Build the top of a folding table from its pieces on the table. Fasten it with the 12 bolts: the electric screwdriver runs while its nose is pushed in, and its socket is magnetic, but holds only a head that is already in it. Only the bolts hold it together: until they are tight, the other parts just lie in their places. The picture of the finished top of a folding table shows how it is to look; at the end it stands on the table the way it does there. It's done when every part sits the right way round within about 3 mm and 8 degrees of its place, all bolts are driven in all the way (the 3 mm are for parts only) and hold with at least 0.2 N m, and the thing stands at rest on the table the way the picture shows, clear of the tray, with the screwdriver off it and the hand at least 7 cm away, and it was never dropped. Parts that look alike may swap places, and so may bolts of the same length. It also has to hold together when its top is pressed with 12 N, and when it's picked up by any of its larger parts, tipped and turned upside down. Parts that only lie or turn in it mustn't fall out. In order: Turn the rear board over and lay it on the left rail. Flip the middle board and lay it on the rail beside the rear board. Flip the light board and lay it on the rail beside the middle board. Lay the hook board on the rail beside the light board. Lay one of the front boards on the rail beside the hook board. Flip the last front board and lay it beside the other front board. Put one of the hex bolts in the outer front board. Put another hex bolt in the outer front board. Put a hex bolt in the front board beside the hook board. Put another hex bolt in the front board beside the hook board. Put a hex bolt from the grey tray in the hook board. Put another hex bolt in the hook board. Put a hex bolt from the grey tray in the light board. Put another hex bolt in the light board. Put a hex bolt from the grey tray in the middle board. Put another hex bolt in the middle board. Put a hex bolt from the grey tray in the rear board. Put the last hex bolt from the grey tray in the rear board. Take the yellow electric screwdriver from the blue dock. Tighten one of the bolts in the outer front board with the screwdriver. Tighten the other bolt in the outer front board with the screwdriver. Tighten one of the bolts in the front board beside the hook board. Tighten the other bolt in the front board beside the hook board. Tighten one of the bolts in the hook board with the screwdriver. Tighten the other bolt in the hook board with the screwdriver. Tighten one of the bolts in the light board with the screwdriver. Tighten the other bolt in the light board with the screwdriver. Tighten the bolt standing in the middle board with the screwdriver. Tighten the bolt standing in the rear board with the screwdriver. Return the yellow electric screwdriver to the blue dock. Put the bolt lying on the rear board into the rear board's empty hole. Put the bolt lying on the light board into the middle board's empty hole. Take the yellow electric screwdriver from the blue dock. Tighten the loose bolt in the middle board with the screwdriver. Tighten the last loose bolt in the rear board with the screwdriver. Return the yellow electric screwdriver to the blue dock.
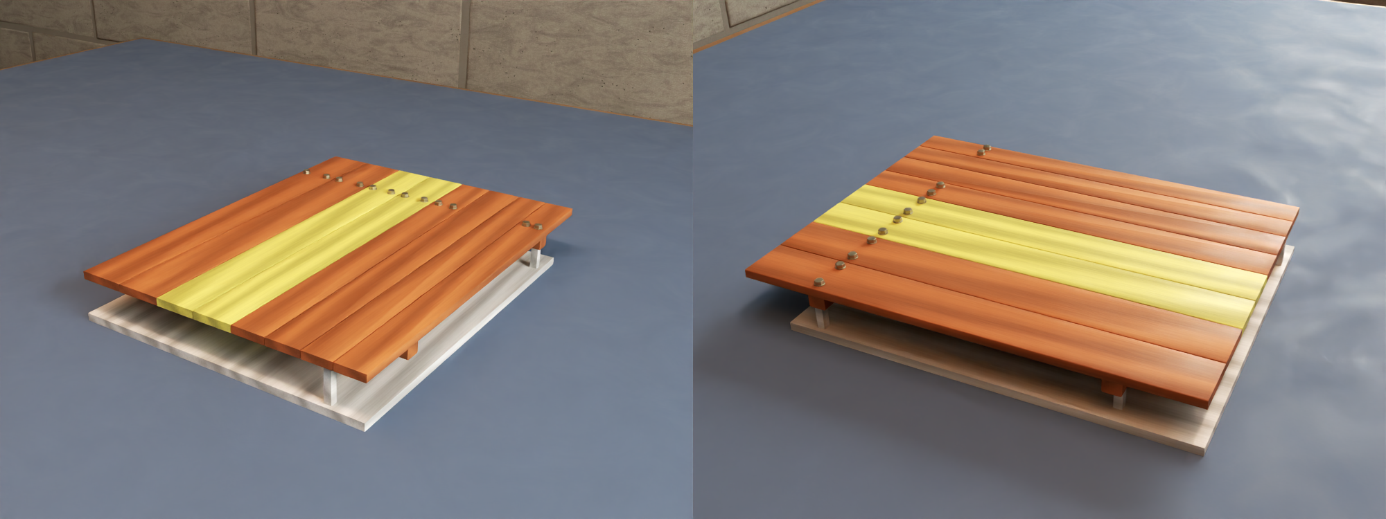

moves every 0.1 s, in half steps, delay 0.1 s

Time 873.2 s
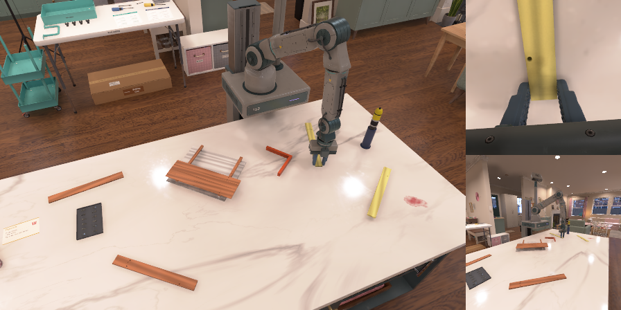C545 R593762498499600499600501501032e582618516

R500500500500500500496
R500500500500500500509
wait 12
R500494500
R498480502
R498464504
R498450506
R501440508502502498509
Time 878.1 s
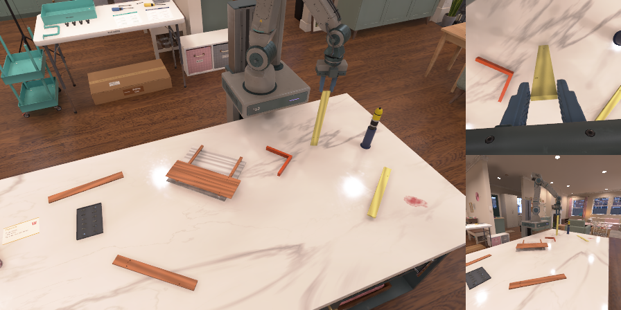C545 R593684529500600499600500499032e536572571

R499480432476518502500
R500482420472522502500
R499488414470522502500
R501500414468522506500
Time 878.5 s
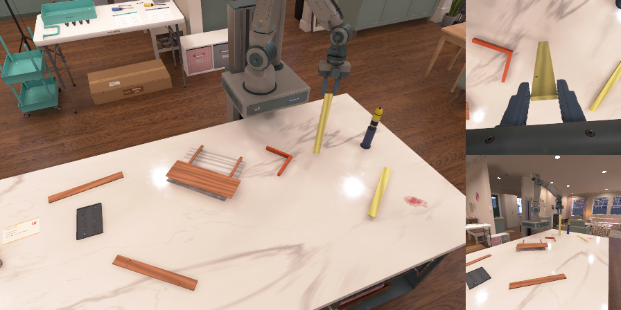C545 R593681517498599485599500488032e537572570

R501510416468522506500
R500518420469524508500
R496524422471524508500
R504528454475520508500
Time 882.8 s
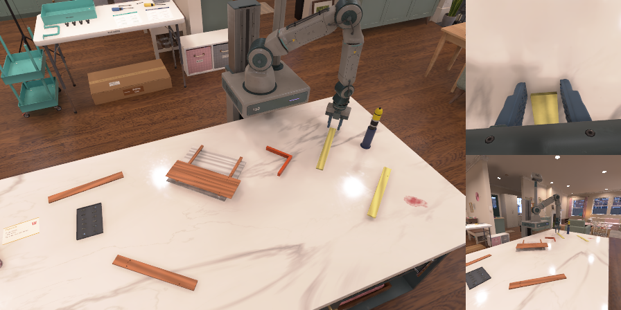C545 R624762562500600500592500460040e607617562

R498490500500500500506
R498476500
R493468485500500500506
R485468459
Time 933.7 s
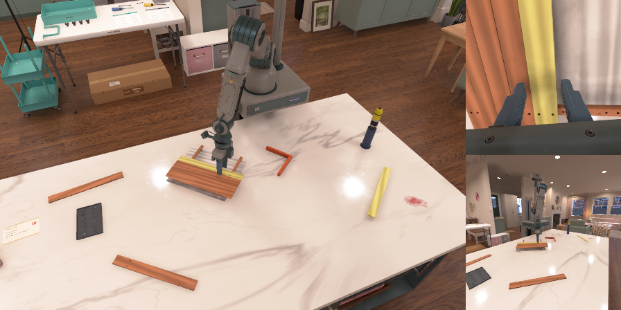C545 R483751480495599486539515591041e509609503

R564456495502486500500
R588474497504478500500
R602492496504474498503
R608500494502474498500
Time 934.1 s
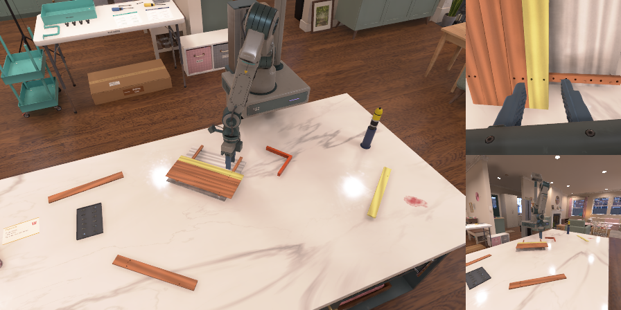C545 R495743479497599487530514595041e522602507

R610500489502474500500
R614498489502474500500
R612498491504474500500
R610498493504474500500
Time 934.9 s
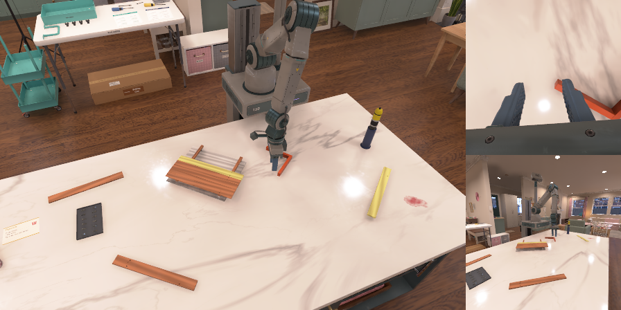C545 R541742476502600490493510599044e555602512

R610502493502476500500e574516528
R610504493504474500500
R608502494502474502500
R606500492502474502500
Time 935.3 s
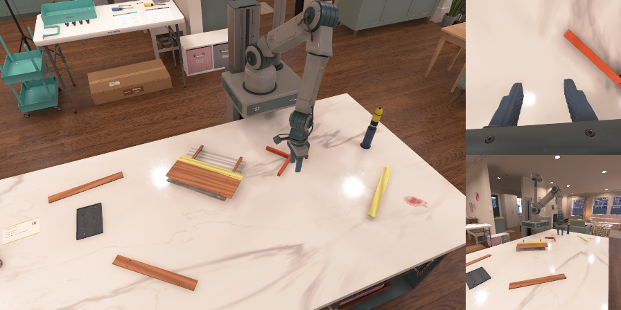C545 R563742475503600493474508596048e572606519

R606498492502474500500
R606498492502474500500
R608500494502474502505e548526530
R610498495502474502500
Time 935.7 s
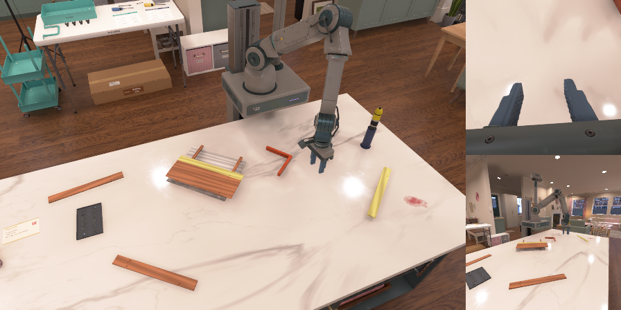C545 R586742473503600495456506590048e586611526

R608498494502474500500
R608496492502476500500
R608498492502474502500
R608498494502474502500
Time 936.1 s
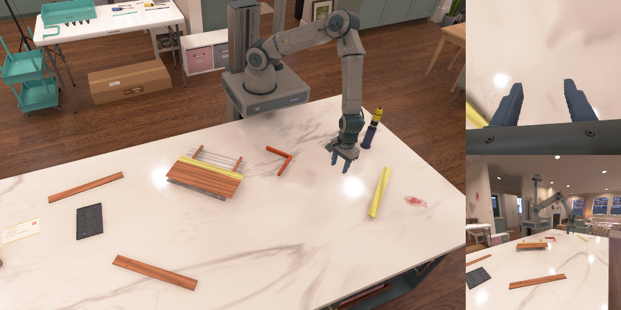C545 R608741472503600498440504580048e596618532

R608498492500474500500
R608498492500474500500
R610498491502474502505
R606496490502476502500
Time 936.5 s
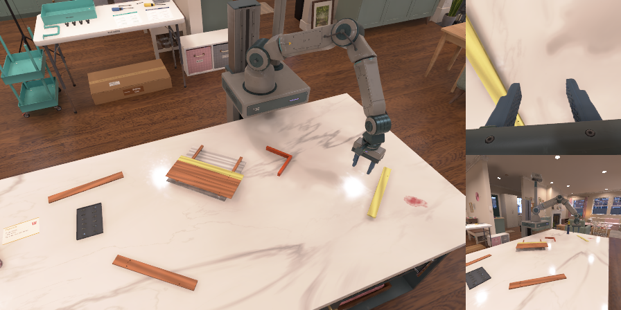C545 R631741470502600499426502567053e603628535

R598498492500476500500e526566498
R584508495500480500500
R562522499500486500500
R534532499500492500500
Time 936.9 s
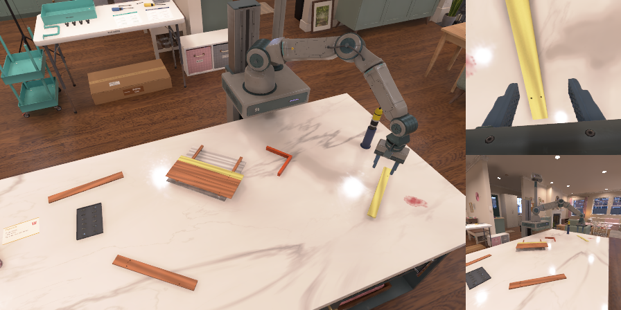C545 R651741469500600500416500554058e609642534

R512530499
hold
R500504500
hold
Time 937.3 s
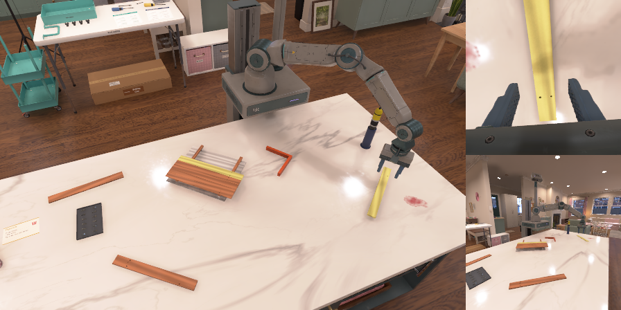C545 R656747469499600500414499551058e610649532

hold
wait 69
R500502500500500500495
R500514502
R500528504498500500496
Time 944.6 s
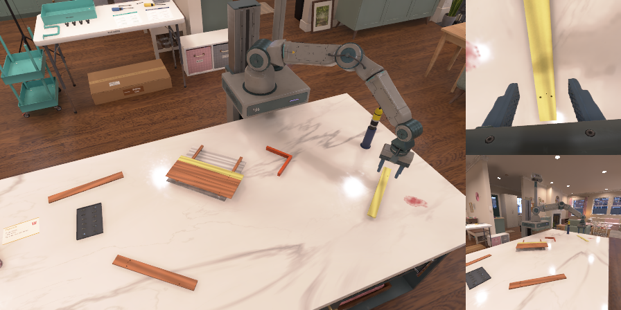C545 R656747469500600500414500551053e610649533

R502544504494500502500
R502550502492500503496
R500544502494500502500
R498530500498500502497
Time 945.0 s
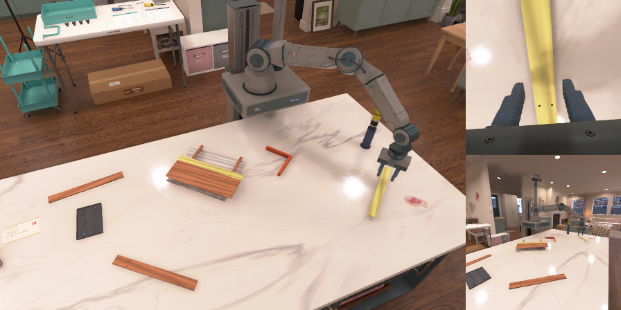C545 R656755470499600497414500551045e612654534

R500520500
R500516498
R500508498
hold
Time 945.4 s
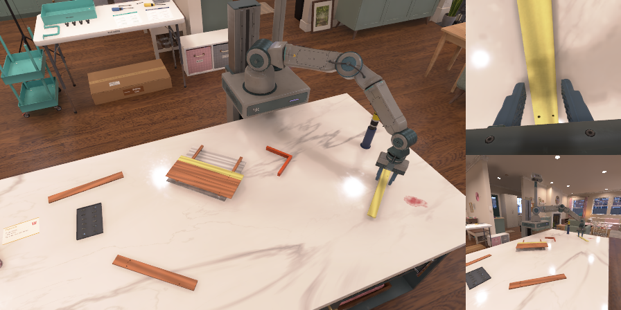C545 R656760470497600496414500551042e612658533

hold
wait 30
R500500500500500500496
hold
R500500500500500500496
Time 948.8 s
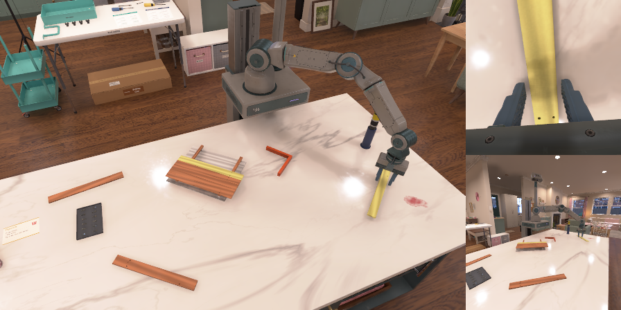C545 R656760469498600496414500551042e612658533

R498500500500500500496
hold
R500500500500500500496
hold
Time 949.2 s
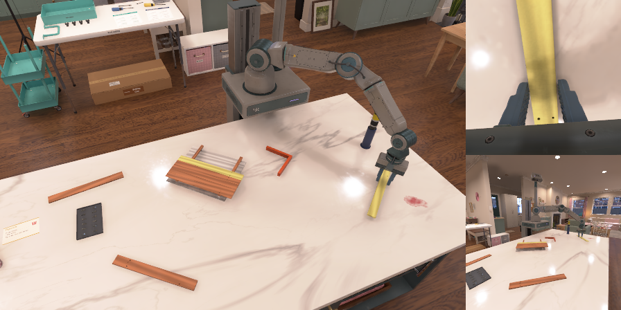C545 R656760469498600496414500551034e612658533

R500500500500500500496
hold
R500500500500500500496
R500500500500500500505
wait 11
R500494500
R500480500
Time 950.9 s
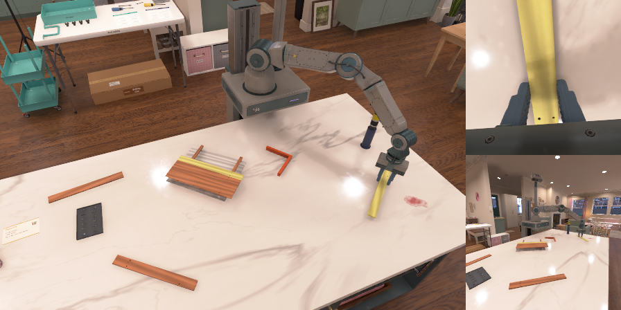C545 R656760470498600496414500551031e612659533

R498462500
R488442503498502498500
R470438506500508500500
R437448511500516500500e489414519
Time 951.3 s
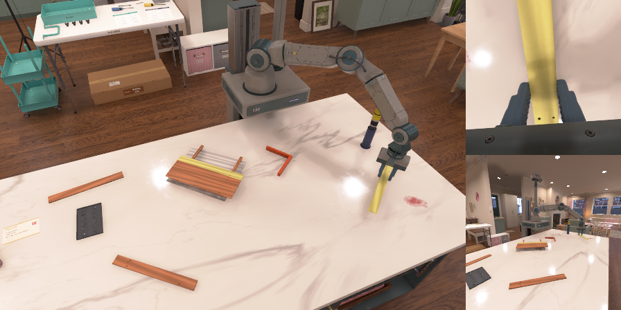C545 R655751470499600495415501552031e612652535

R407470513500522498500
R395484514500524498500
R393494512500526498500
R392496510500526500500
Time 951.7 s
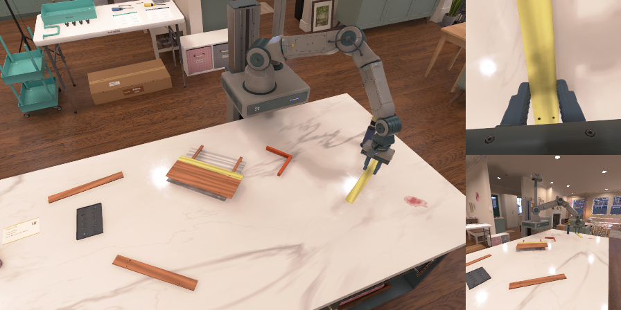C545 R636746473499600496424502565031e609635538

R390496509500526500500
R390496509498526498500
R390496509498528498500
R390496509500528498500e458456477
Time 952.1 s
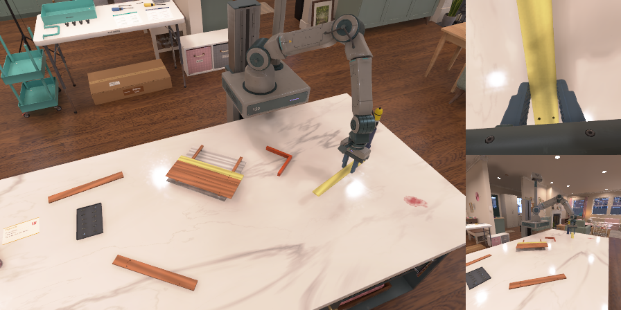C545 R614745475500600495438504578031e603624538

R392496508500526500500
R392498508500526500500
R392498510498526498500
R393500512498526498500
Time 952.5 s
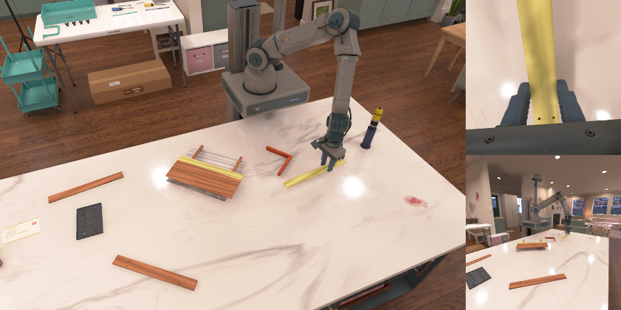C545 R591745476500600494454505589031e595616532

R391498513498526498500e437466459
R391498513500526500500
R389498513500526500500
R387500513498526498500
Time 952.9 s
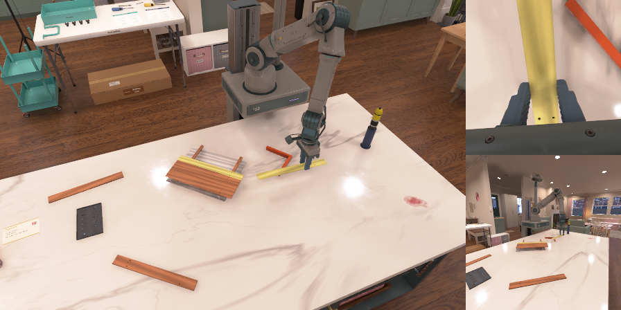C545 R568744479500600493472507596031e582609524

R386500511498528498500e400474452
R386498511498528500500
R390496510498526500500
R390494511498526498500
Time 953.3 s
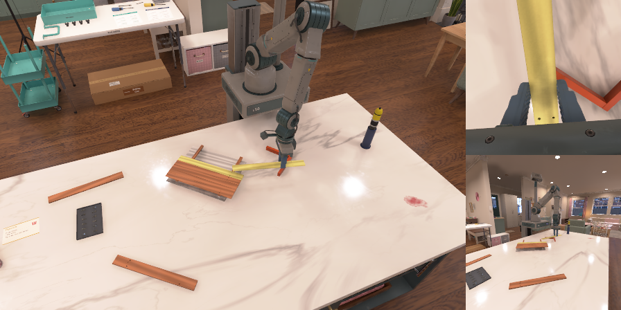C545 R545744481499600491491509599031e562604515

R388496511498526498500
R388496511498526500500
R390496511498526500500
R391496513498526500500
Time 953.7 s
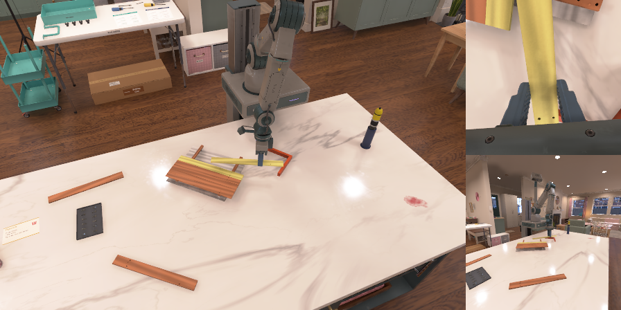C545 R522743483498599490510510599031e541601510

R389496515498526500500
R391496516498526500500
R397500516498526500500
R411508511498524500500
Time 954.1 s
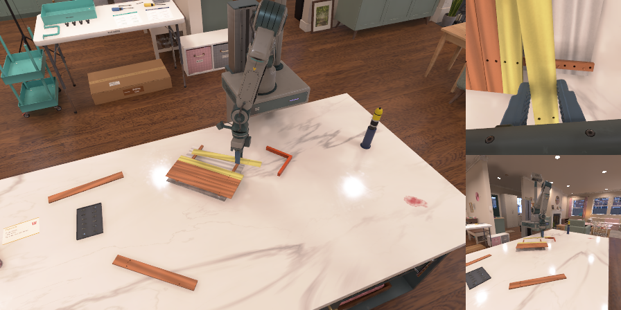C545 R499742486497599489529512595031e527601508

R430518505498518500500
R460528501
R484530501500504502500
R496518500
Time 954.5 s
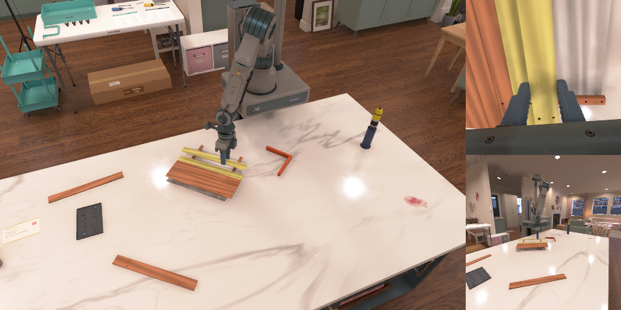C545 R487747488496599488538512591031e518605505

hold
hold
hold
hold
hold
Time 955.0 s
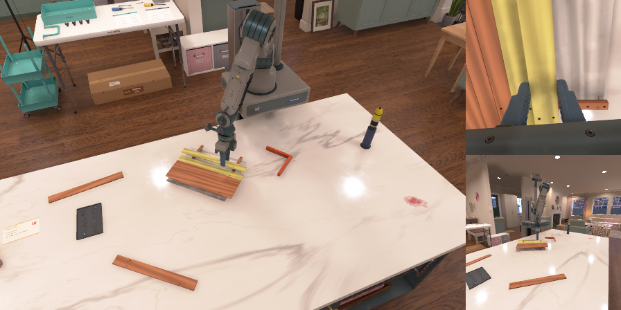C545 R487748488495599488539513591031e518607503

R500500500
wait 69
R500504500
R498516498502500498500
R498524498
R498518498502500498500
hold
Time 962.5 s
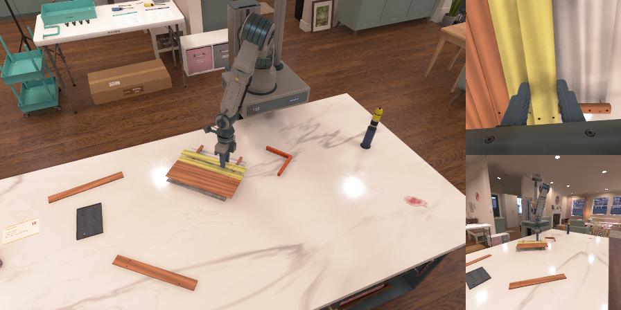C545 R486751487496599489539511591031e517610501

hold
R500500500
hold
hold
hold
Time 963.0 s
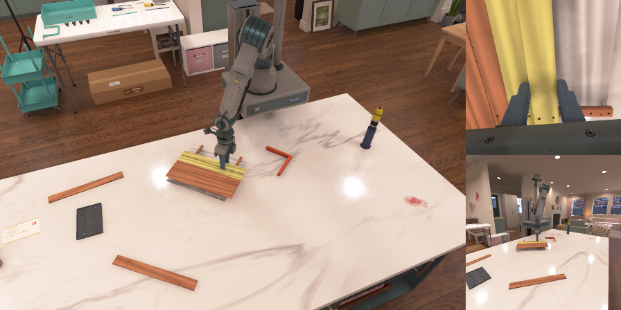C545 R486752487496599490539511591031e516611501

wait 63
R500502500
R500504500
R500504500
hold
R500500500500500500515
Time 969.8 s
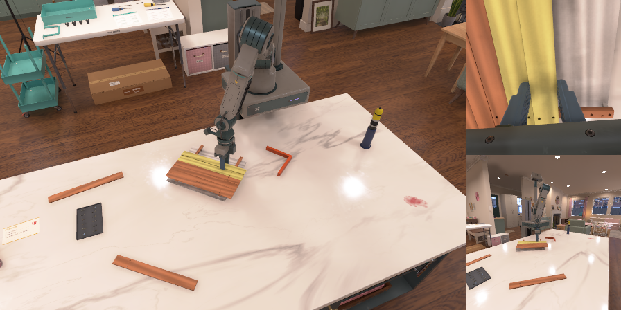C545 R486753487496599490539511591031e516611500

R500500500500500500510
hold
hold
hold
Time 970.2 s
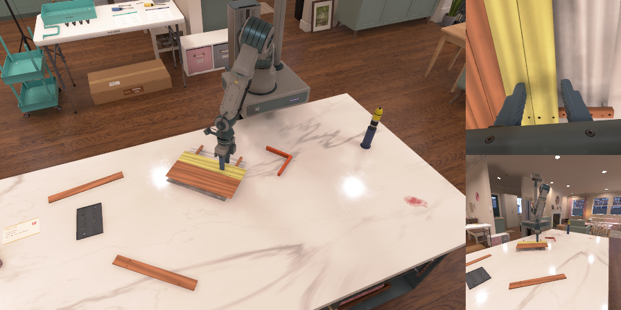C545 R486753487496599490539511591041e516611500

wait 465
R500494500
R500484502
R500470502
R500456500
R500454500
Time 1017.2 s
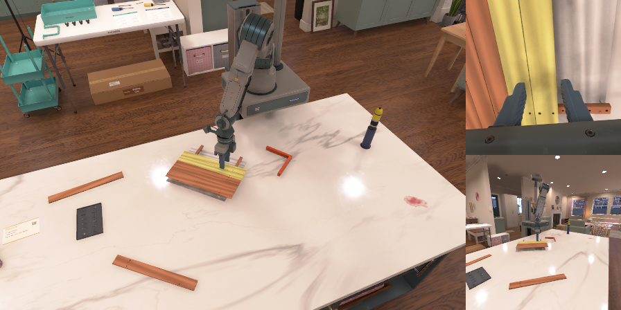C545 R486750487496599490539511591041e516608503

R500464502e516474521
R502480502
hold
hold
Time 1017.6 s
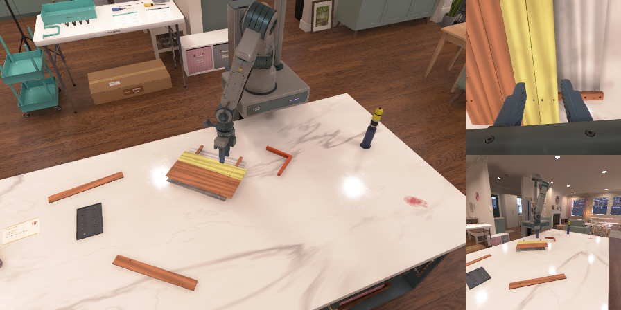C545 R486742488496599490539511591041e519602507

hold
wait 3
R502500498 B499500504
R506500498500498500500 B496500510
R514500495500496500500 B493500519
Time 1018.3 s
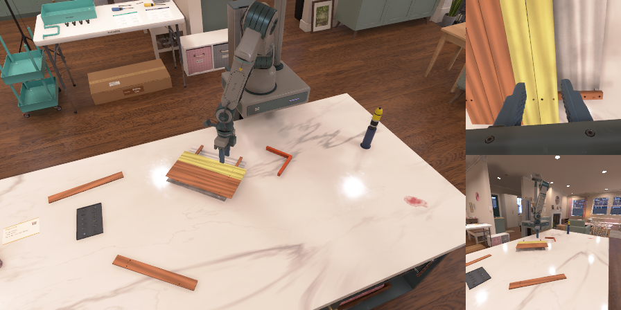C545 R487742487496599490539511591041e519602507

R522498495500494500500 B491500526
R526500493500494500500 B489500533
R526500493500494500500 B486499539
R524500496500492500500 B484499546
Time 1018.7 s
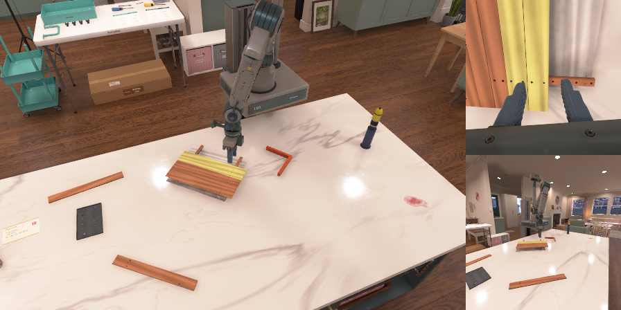C545 R496742487497599489529511595041e526602511

R524498499500492500500 B482499552
R522500499500494500500 B480499556
R522500498500496500500 B478499562
R520500501500496500500 B476498567
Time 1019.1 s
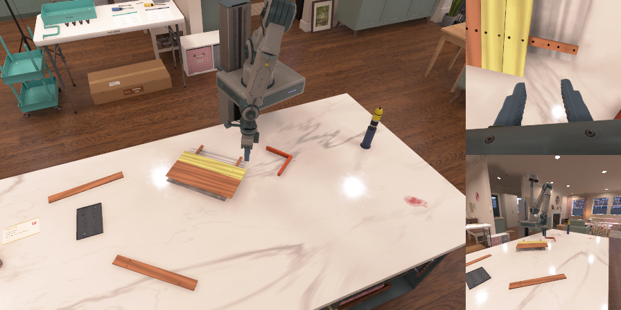C545 R513742491499599489510511599041e537602519

R520500502500494500500 B474498572
R518500502 B473498575
R514498502500496500500 B472498578
R514500503500496500500 B471498582
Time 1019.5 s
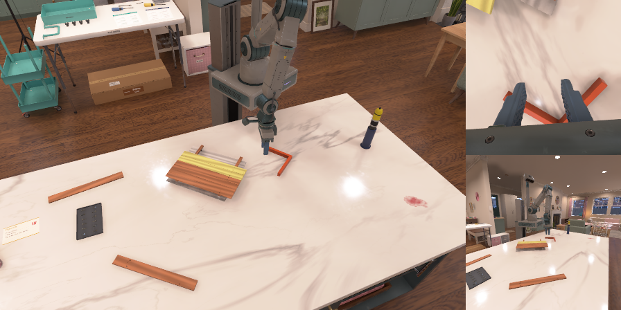C545 R533742502502599489487511599041e548602534

R513500505500496500500 B470497585
R511500505 B469497586
R507500504500498500500 B469497587
R503500502 B469497586
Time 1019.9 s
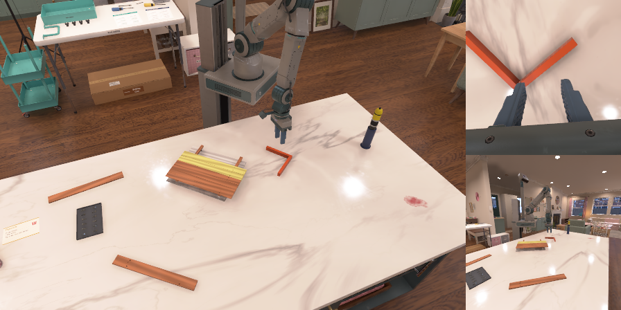C545 R551742520504599490460511591041e556601555

B469497587
B469497586
B469497585
R497500497 B470497583
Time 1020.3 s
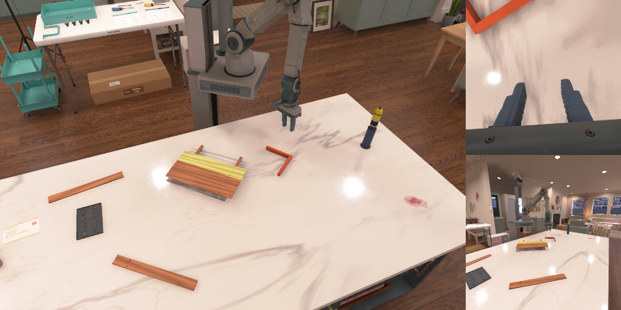C545 R562742541507599492438511578041e558601576

R496500495 B471497581
R495500493500502500500 B472497577
R495500491 B473498574
R493500490500504500500 B475498570
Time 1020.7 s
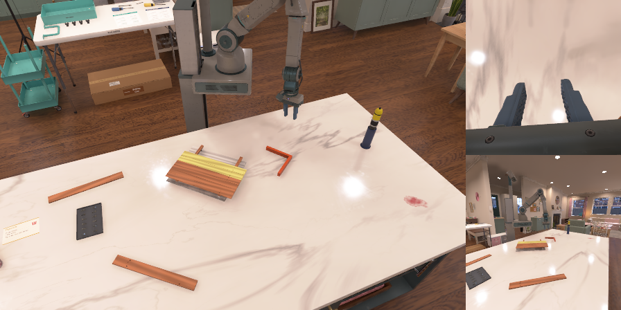C545 R566742562508599493422511561041e555601596

R493500485 B476498566
R495500487502504499500 B478498563
R493498486500504500500 B480498556
R493500483500504500500 B482498551
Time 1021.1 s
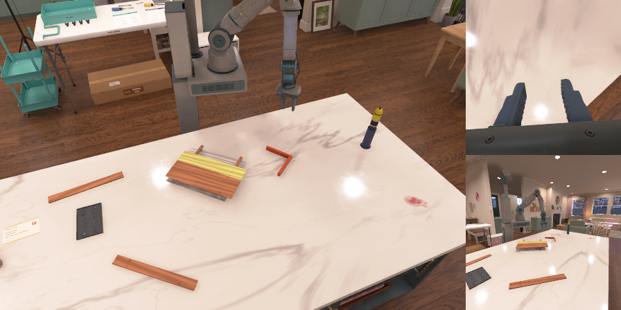C545 R565742578510599495412511547041e548602610

R493500481500506500500 B484498545
R494500479500506500500 B487499539
R494500477500506500500 B489499532
R494500477500506500500 B491499526
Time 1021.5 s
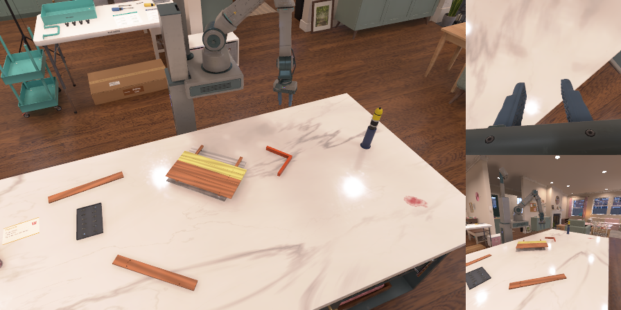C545 R562742586510599496408511538041e542602617

R493500477500506500500 B493499520
R492500479500506500500 B496499512
R494500477500506500500e498500480
R494500476500506500500 B495499502
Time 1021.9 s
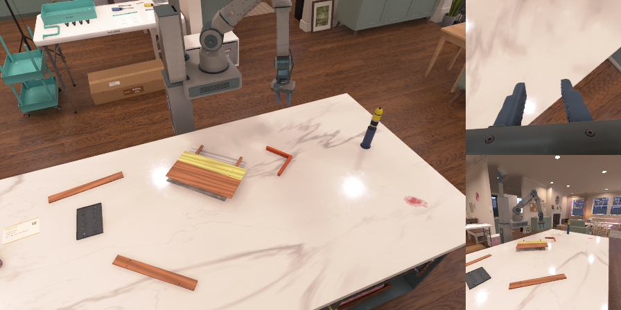C545 R560742586510599496408511537041e540602618

R494500482500504500500 B487499502
R493500491 B476499500
R493498493500502500500 B467499496
R495500488500504500500 B458500492
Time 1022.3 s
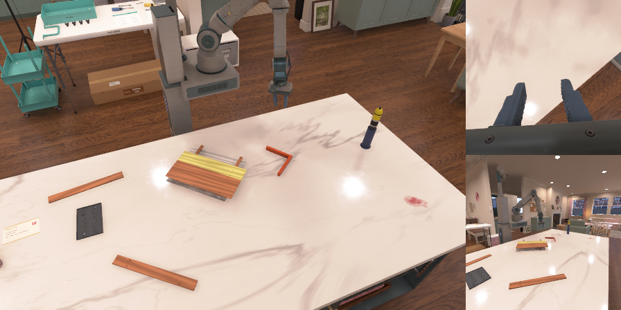C545 R555742583510599496408511538041e535602615

R495500488 B451500491
R495500492500502500500 B444500491
B438501492
B433501492
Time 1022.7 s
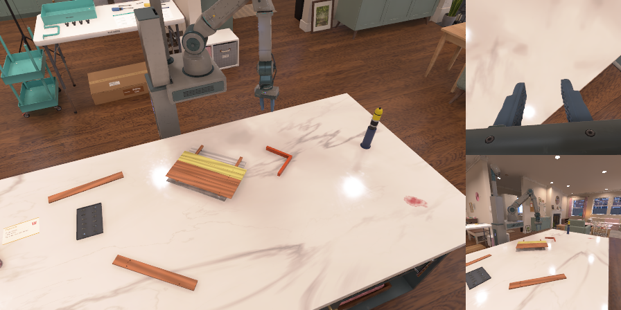C545 R536742573510599496409510540041e517603607

R498498500 B430501492
R498498504 B429502494
R500500506 B428502494
B428502496
